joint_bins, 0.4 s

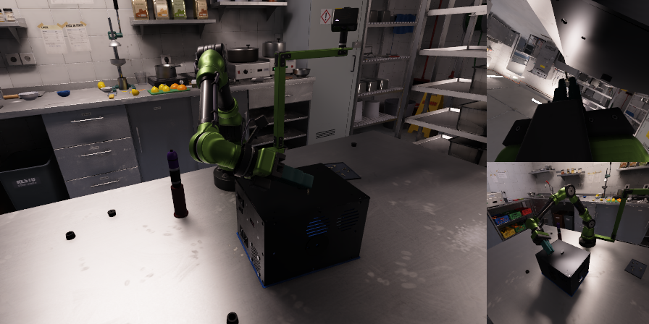R joints 38 31 13 93 33 94 -7, 472 -37 235, 34 85 -41, -82 5 -57, 8. Camera 886 -369 524, -83 38 -42, 43 90 -3

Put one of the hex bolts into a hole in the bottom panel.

141 162 117 93 116 178 178 1
